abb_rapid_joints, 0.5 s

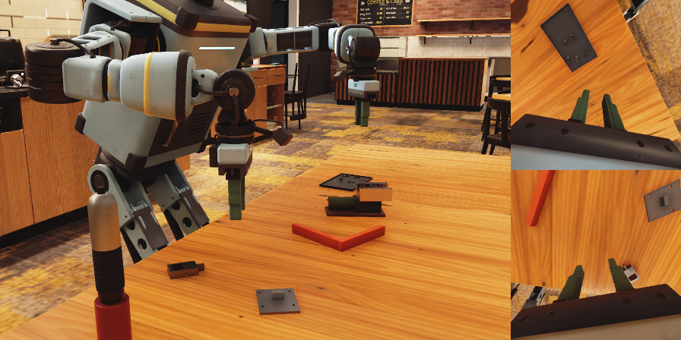R joints 96 70 -76 100 82 -85 6, 479 -431 91, 1 0 -100, 40 -91 0, 46. L joints 127 53 -104 109 -87 82 -83, 486 268 154, 0 -1 -100, -67 74 -1, 25. Torso joints 401. Base. Camera 919 -1163 369, -47 85 -24, 88 48 -1
T_ROB_R: MoveAbsJ [95.7,70.5,-75.8,100.5,81.9,-84.8,5.6], vmax, fine, tool0;
T_ROB_R: g_MoveTo 45.6;
T_ROB_L: MoveAbsJ [126.5,53.4,-103.7,109.1,-86.6,82.2,-82.8], vmax, fine, tool0;
T_ROB_L: g_MoveTo 24.5;
Set_torso [401.2];
Set_base [0.0,0.0,0.0];

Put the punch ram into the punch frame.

T_ROB_R: MoveAbsJ [92.1,80.9,-74.6,96.3,85.3,-81.1,-31.3], vmax, fine, tool0;
T_ROB_L: MoveAbsJ [126.5,53.3,-103.8,109.0,-86.6,82.3,-82.8], vmax, fine, tool0;
Set_base [0.1,-0.2,0.0];
